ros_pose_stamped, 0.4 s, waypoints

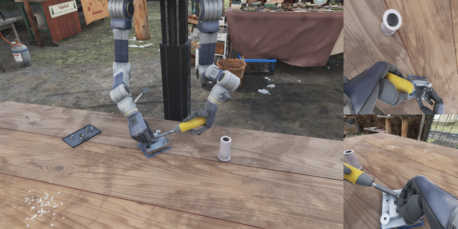R 479 58 38, -19 51 -84, 94 35 0, 0, tips 17 40 105, 19 54 107, 7 45 63, -10 44 56, -21 42 51. L 429 191 95, 31 -89 -32, -13 -37 92, 26, tips 14 -25 124, 22 -65 124, 6 -65 123, -10 -43 56, -21 -42 51. Base. Camera 1217 359 662, -81 -24 -54, -26 96 -4
right_pose: {position: {x: 0.4787, y: 0.0578, z: 0.0377}, orientation: {x: -0.548, y: -0.786, z: -0.163, w: 0.235}}
right_gripper: {position: 0.0000}
right_thumb: {thumb_x: 0.0169, thumb_y: 0.0401, thumb_z: 0.1053}
right_index: {index_x: 0.0189, index_y: 0.0537, index_z: 0.1071}
right_middle: {middle_x: 0.0068, middle_y: 0.0446, middle_z: 0.0629}
right_ring: {ring_x: -0.0103, ring_y: 0.0436, ring_z: 0.0557}
right_little: {little_x: -0.0215, little_y: 0.0417, little_z: 0.0511}
left_pose: {position: {x: 0.4285, y: 0.1911, z: 0.0947}, orientation: {x: 0.811, y: 0.034, z: 0.170, w: 0.559}}
left_gripper: {position: 0.0257}
left_thumb: {thumb_x: 0.0139, thumb_y: -0.0246, thumb_z: 0.1244}
left_index: {index_x: 0.0223, index_y: -0.0653, index_z: 0.1241}
left_middle: {middle_x: 0.0062, middle_y: -0.0652, middle_z: 0.1228}
left_ring: {ring_x: -0.0105, ring_y: -0.0434, ring_z: 0.0560}
left_little: {little_x: -0.0214, little_y: -0.0420, little_z: 0.0509}
base: {forward: 0.0000, left: 0.0000, turn_left: 0.000}

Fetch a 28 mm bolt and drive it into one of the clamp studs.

right_pose: {position: {x: 0.4784, y: 0.0582, z: 0.0379}, orientation: {x: -0.548, y: -0.786, z: -0.163, w: 0.235}}
right_gripper: {position: 0.0003}
right_thumb: {thumb_x: 0.0179, thumb_y: 0.0439, thumb_z: 0.1036}
right_index: {index_x: 0.0199, index_y: 0.0481, index_z: 0.1033}
right_middle: {middle_x: 0.0068, middle_y: 0.0443, middle_z: 0.0636}
right_ring: {ring_x: -0.0103, ring_y: 0.0436, ring_z: 0.0556}
right_little: {little_x: -0.0213, little_y: 0.0417, little_z: 0.0511}
left_pose: {position: {x: 0.4288, y: 0.1882, z: 0.0952}, orientation: {x: 0.810, y: 0.033, z: 0.170, w: 0.560}}
left_gripper: {position: 0.0110}
left_thumb: {thumb_x: 0.0189, thumb_y: -0.0526, thumb_z: 0.1154}
left_index: {index_x: 0.0203, index_y: -0.0480, index_z: 0.1178}
left_middle: {middle_x: 0.0058, middle_y: -0.0524, middle_z: 0.1181}
left_ring: {ring_x: -0.0108, ring_y: -0.0427, ring_z: 0.0557}
left_little: {little_x: -0.0212, little_y: -0.0420, little_z: 0.0509}
